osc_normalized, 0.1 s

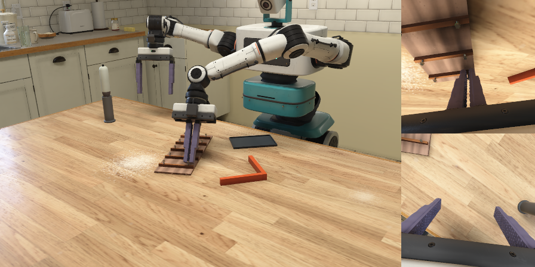R 425 -328 889, 22 11 -97, 45 -89 0, 117. L 671 67 791, 51 25 -82, -45 89 -1, 6. Base. Camera 1455 799 1275, -71 -62 -35, -65 76 -3

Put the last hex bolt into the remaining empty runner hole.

[0.000, 0.000, 0.000, 0.000, 0.000, 0.000, -0.82, 0.002, -0.003, -0.006, 0.000, 0.000, 0.000, 0.95, 0.000, 0.000, 0.000]
